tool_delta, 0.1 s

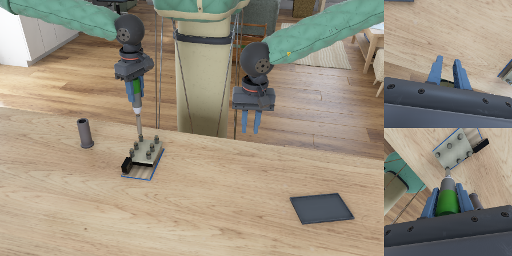R -178 510 952, 0 100 0, -56 0 -83, 32. L 164 540 810, 0 100 0, -100 0 10, 22. Base. Camera 721, 0 55 83, 100 0 0

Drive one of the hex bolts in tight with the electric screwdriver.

R499499501500500500468 L500500500
